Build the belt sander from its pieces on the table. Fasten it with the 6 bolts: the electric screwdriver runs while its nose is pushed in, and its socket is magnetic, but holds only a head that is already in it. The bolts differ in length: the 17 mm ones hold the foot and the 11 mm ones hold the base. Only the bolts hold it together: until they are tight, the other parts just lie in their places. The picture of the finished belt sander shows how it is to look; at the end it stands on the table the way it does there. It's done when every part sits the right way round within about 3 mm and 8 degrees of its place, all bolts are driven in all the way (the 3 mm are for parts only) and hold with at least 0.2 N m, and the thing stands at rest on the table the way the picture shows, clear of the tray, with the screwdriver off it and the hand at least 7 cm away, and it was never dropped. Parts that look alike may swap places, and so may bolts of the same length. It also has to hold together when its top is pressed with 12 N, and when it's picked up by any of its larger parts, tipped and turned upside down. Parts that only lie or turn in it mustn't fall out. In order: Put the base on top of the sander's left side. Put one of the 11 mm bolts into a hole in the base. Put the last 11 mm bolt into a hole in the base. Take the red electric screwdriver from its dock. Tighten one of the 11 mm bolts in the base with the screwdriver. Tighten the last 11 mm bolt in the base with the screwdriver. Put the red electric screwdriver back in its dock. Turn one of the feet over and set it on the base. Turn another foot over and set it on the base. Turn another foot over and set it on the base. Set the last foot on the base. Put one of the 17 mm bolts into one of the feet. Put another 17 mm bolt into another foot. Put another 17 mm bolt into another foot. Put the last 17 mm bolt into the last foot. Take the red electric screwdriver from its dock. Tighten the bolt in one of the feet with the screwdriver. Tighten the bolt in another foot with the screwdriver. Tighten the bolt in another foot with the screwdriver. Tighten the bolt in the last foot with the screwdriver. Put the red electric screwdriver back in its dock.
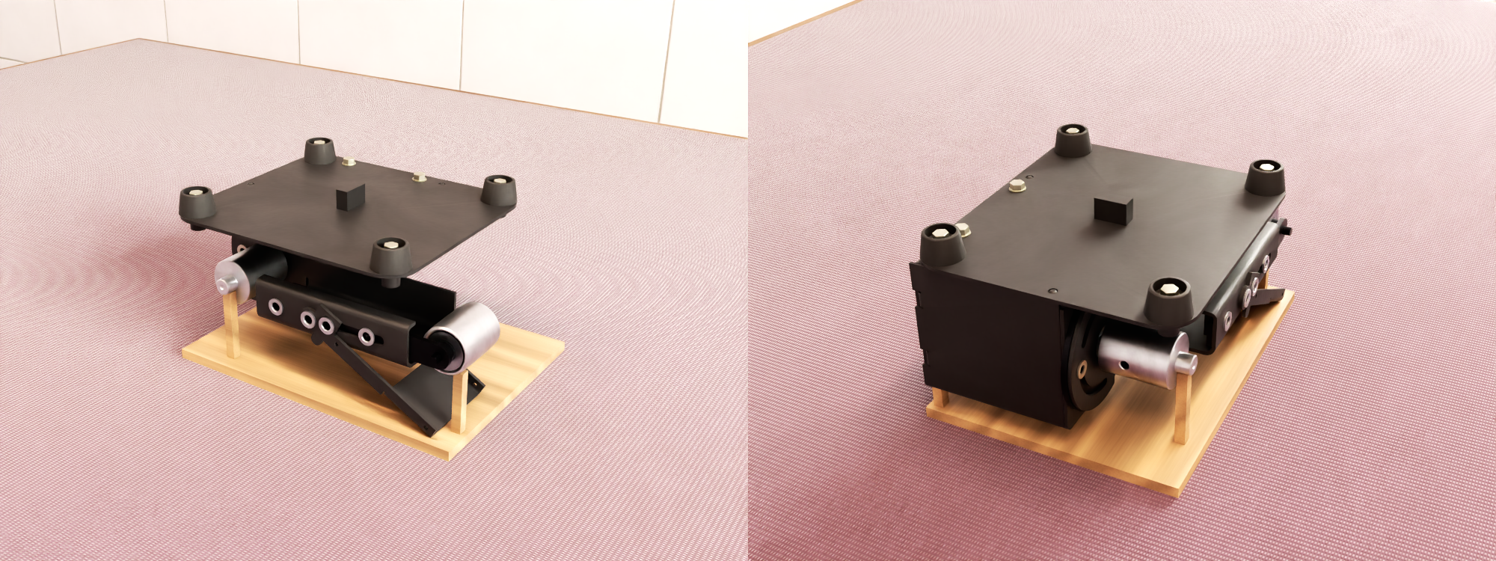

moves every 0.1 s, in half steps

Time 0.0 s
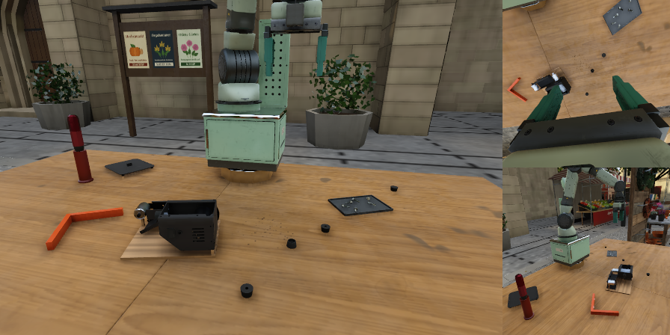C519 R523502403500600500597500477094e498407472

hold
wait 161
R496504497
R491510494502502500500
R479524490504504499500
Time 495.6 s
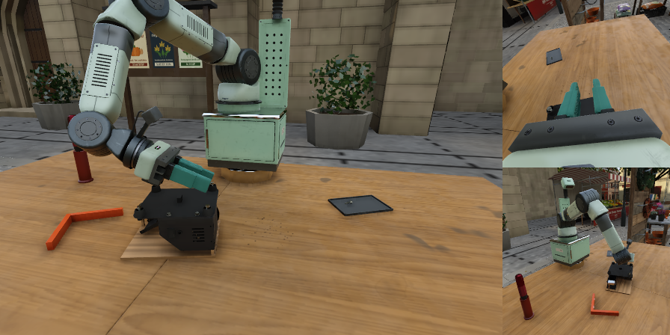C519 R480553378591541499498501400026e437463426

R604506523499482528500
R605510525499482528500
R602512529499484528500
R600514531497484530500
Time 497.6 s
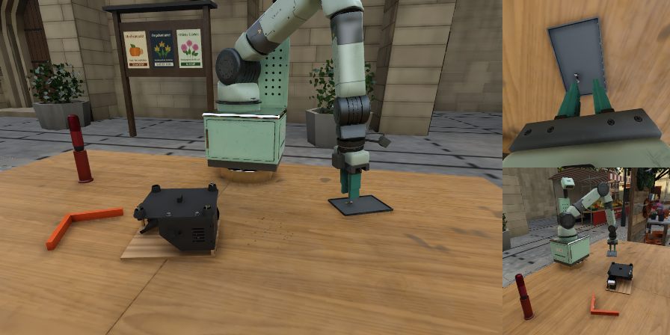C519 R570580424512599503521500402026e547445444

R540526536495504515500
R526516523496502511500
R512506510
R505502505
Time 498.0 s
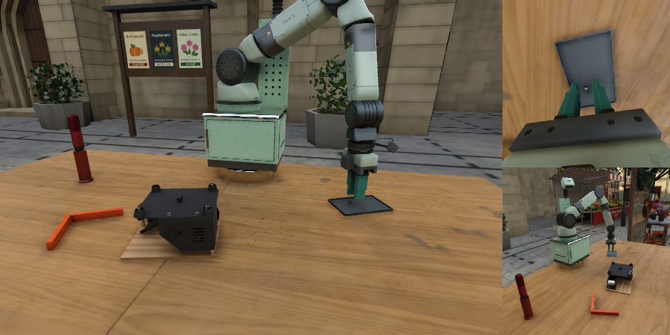C519 R576584429503600500519499402026e560450457

hold
hold
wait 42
R500502500500500500486
R500506500
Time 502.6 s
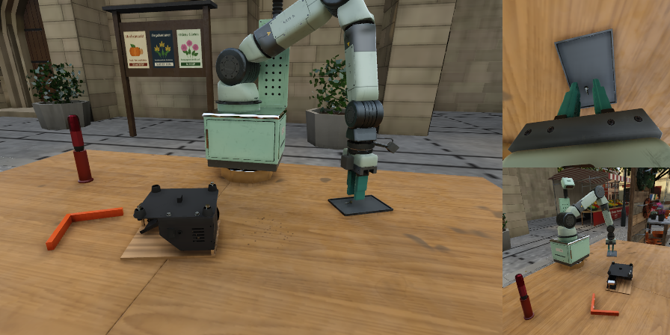C519 R576584429503600500519499402026e560450457

R500510502502502500500
R502512502
R502510502
R502510500
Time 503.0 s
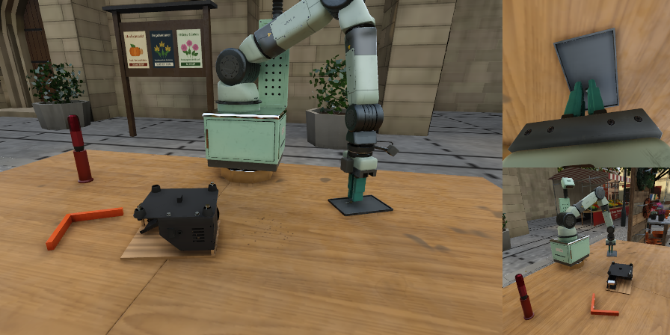C519 R576586430503600501519500402012e561452456

R500510500
R498512500
R498510500
R500506500
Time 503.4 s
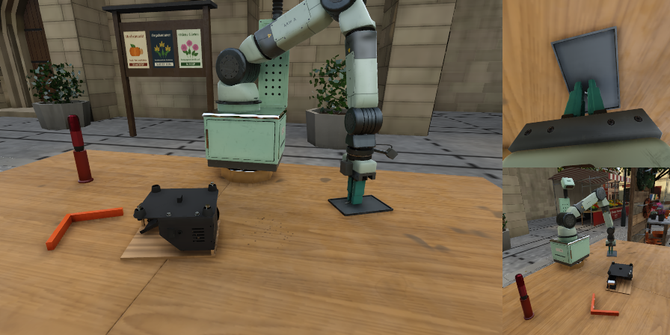C519 R576589430503600501519500402012e561453455

R500504500
hold
R500502500
R500502500
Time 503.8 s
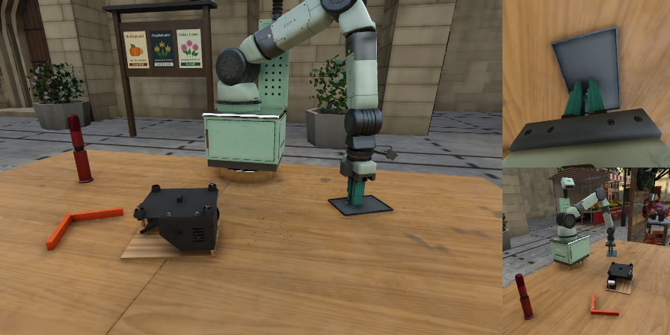C519 R576589430503600501519500402012e561454454

R500504500
R500504500
R500500500
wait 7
R500500500500500500488
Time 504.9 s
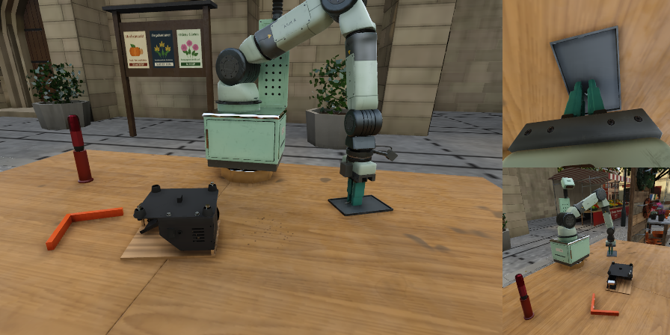C519 R576590430503600501519500402012e561454454

hold
hold
hold
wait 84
R500498500
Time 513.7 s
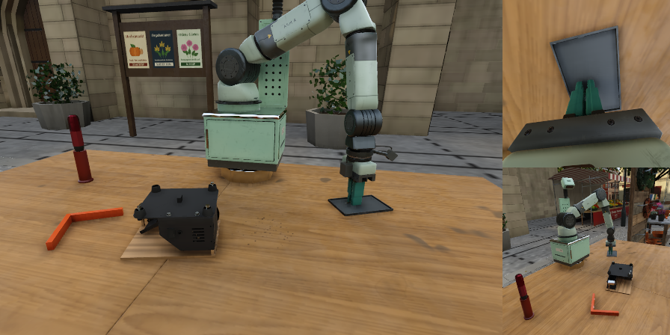C519 R576590430503600501519500402008e561454454

R500492500
R494482499500502500500
R483468493500504498500
R464456485500508498500
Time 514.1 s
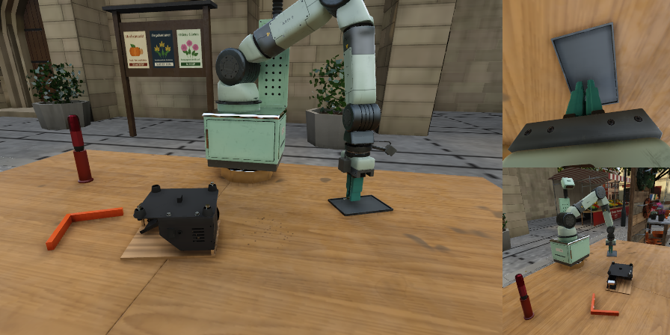C519 R573585429504600501517500401008e559451454

R443444479501510496500
R427442474501512496500
R418446469501514494500
R416448468501516494500
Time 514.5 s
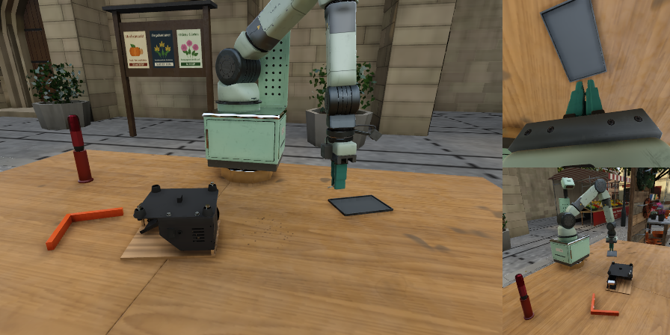C519 R558573423508600500507500400008e546439448

R413444466501516494500
R414446468501516494500
R411448465499516492500
R412452468500516490500
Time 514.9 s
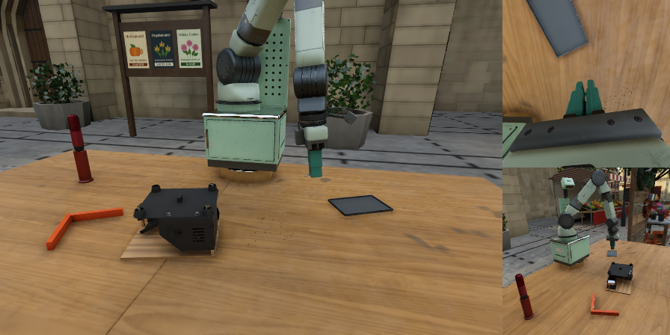C519 R541562416513599499496500400008e527429444

R412454470498516487500
R410460471499518484500
R408466471498518479500
R404474470496518477500
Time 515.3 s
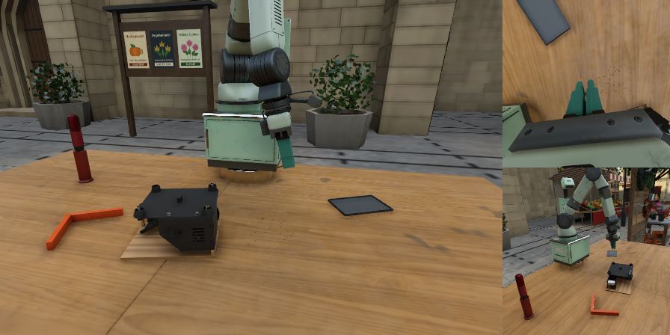C519 R522554410526597495483500401008e504422442

R401480472495518473500
R405486476493518470500
R406490479492520468500e386512501
R410492483490518468500
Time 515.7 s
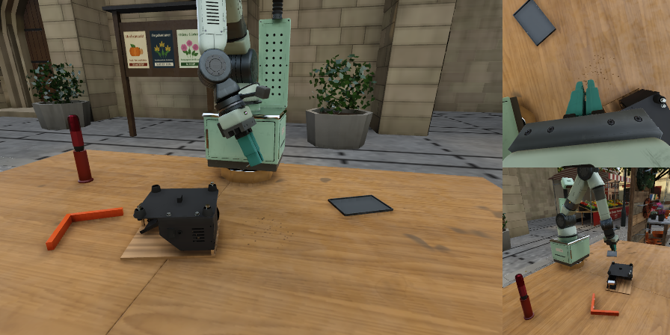C519 R502551405544589486470500405008e478422441

R415494488488516467500
R420498493488516467500
R423500496486516465500
R427502497486514465500
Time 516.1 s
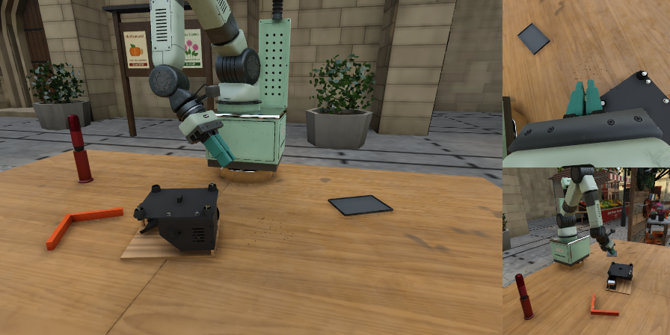C519 R486551404562574473460500408008e458428441

R429506501484512467500
R432508504484512467500
R434508506482514466500
R438508507482512466500
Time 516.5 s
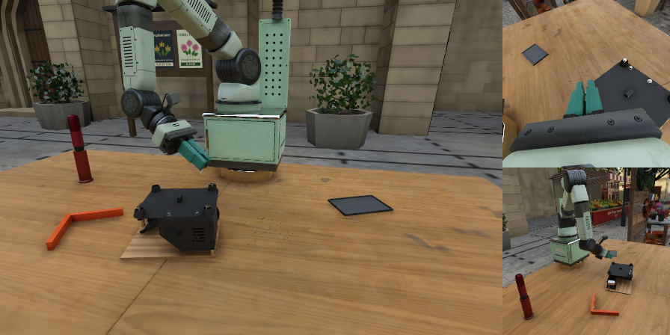C519 R472552404574553459452500412008e438439443

R438510507482512466500
R440508507481512468500
R440508507479512468500
R442506508479510470500
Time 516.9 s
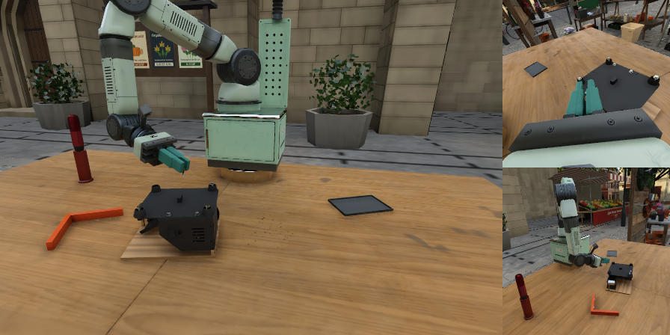C519 R460554406580529447445500417008e422455448

R448506507482510474500
R458504505485508481500
R471504503490506486500
R484502501
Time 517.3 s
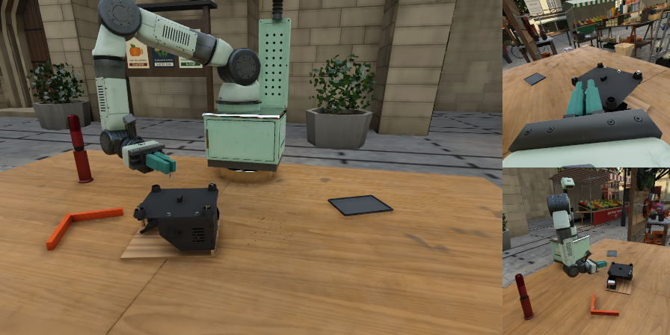C519 R452555407580514441441500419008e413466454

R494500499498502498500
hold
hold
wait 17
R497500495
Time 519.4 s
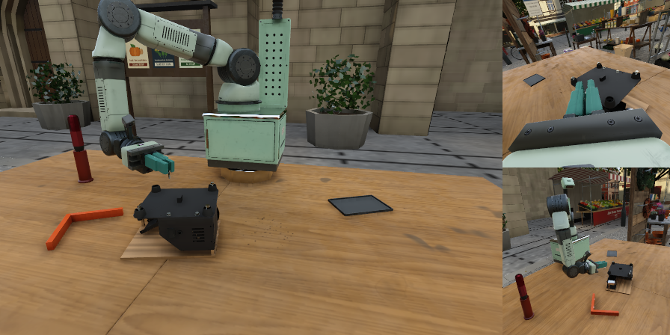C519 R451555407579513441440500420008e412467454

R490500488
R480500474
R473502460
R474506463
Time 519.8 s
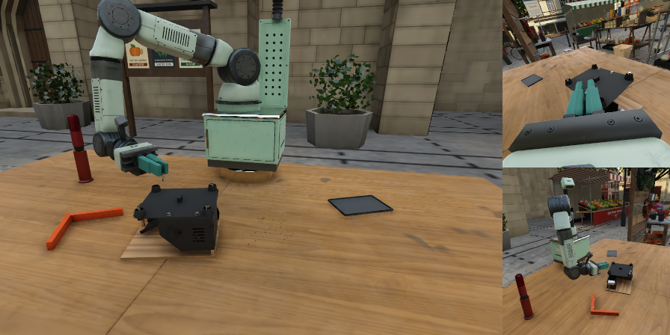C519 R448555402580513441440500420008e413468452

R482510474
R492508488
hold
R500500500
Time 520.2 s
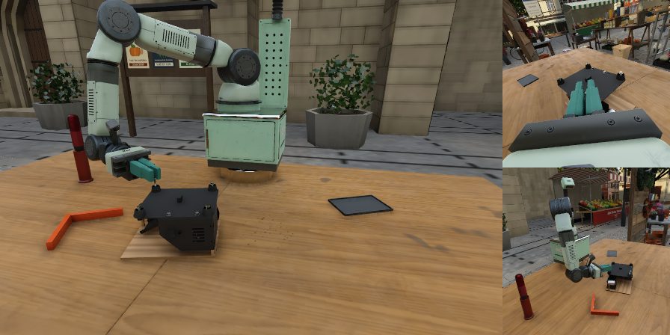C519 R446556398579513441440500420008e413470451

hold
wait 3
R500504500
R500506500
R500506500
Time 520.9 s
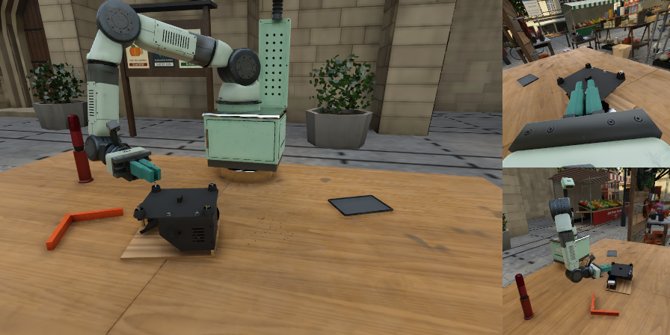C519 R445557398579513441440500420008e413471451

R500506500
R500506500
R500506500
R500506500
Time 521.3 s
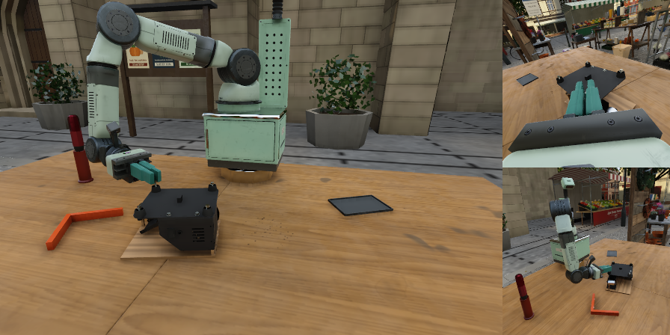C519 R445558398579513441440500420008e412472451

R500506500
R500506498
hold
R500504498
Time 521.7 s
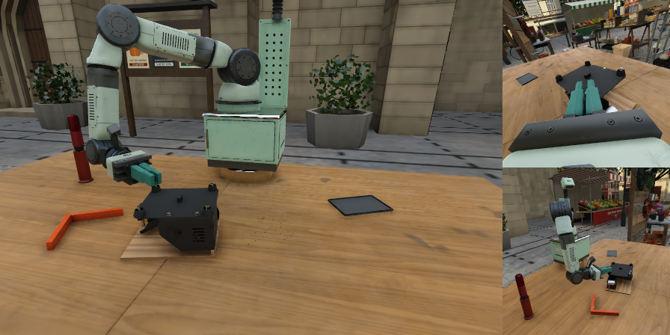C519 R446559398579513441440500420008e412473451

R498504500
R498506500
hold
hold
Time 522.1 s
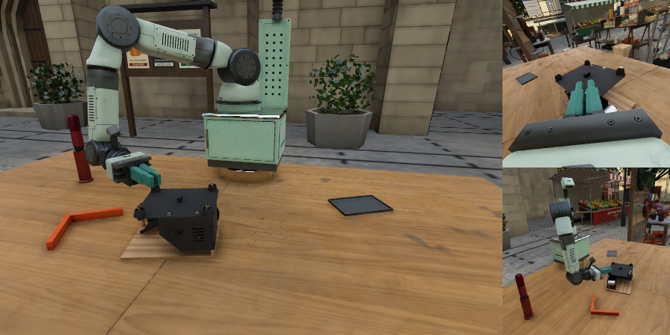C519 R445560398579513441440500420008e412474451

R500500500
hold
hold
hold
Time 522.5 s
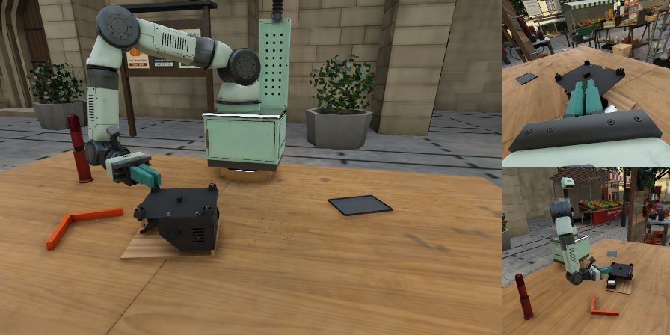C519 R445560398579513441440500420008e412474451

hold
hold
hold
hold
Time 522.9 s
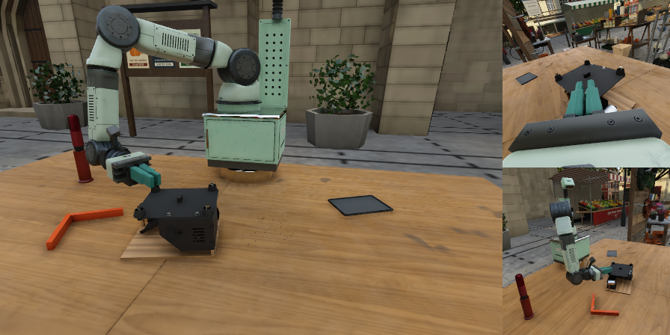C519 R445560398579513441440500420008e412474451

hold
R502500500
R502498500
hold
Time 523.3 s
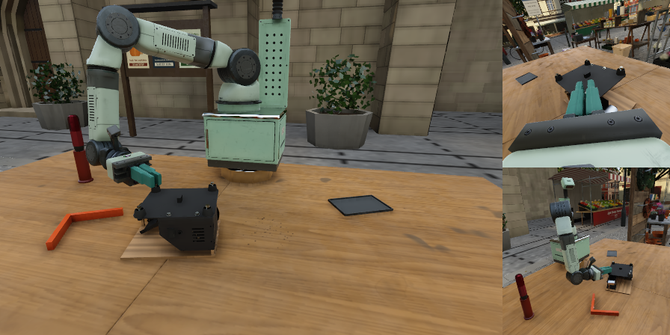C519 R446560398579513441440500420008e412474451

hold
R500500500500500500514
R500500500500500500510
hold
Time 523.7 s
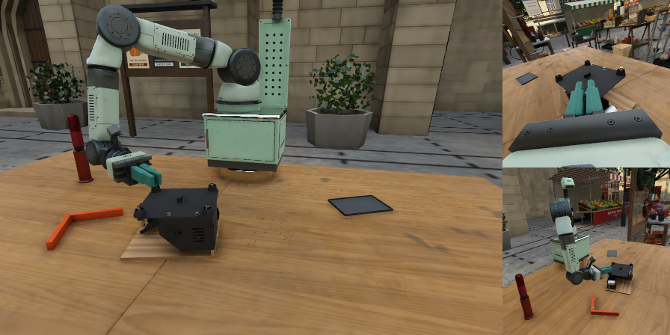C519 R446560398579513441440500420015e412474451

hold
R500492500500500500514
R498478502
R495468503
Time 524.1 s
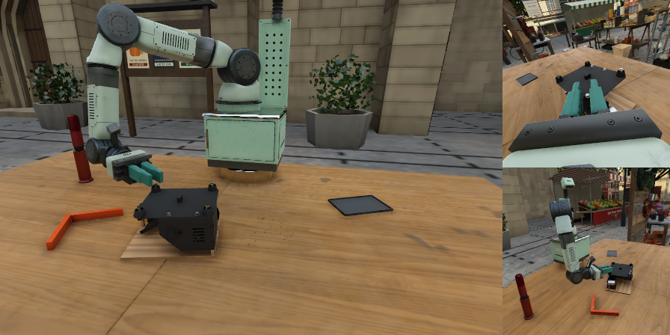C519 R445558398579513441440500420022e412472451

R490464508
R492472509
R495484505
hold
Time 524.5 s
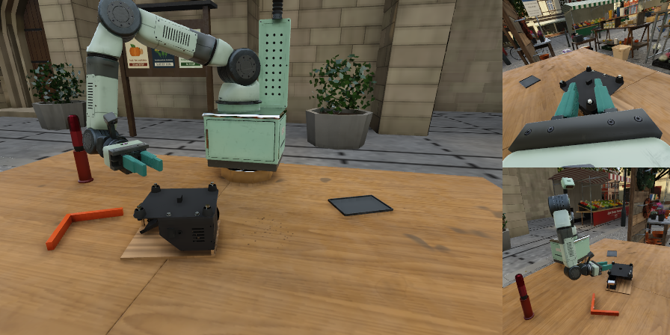C519 R444552399579513441440500420032e413467453

hold
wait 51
R497500504500500500528
R488496508504498503500
R476490518506498509500
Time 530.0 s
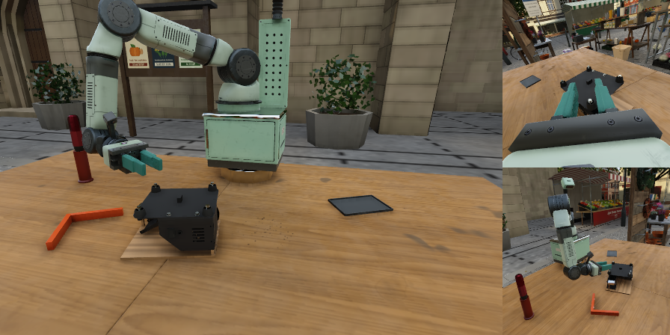C519 R443552400580514441440500420041e413466453

R462480530511498516500
R447472543516500523500
R435464555521498528500
R430462562523498531500
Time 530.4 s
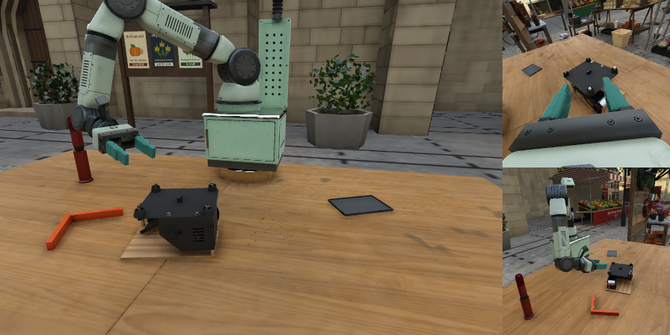C519 R433547408577532444441500419060e417453457

R425462564522498533500
R424464561522498533500
R424466561525496531500
R426468562525496531500
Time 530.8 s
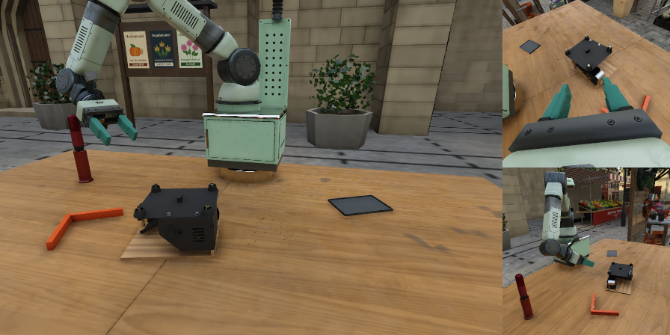C519 R417539421567557453443500418060e425440461

R423468563522498533500
R423472565522498533500
R421476567522498533500
R423480565522498533500
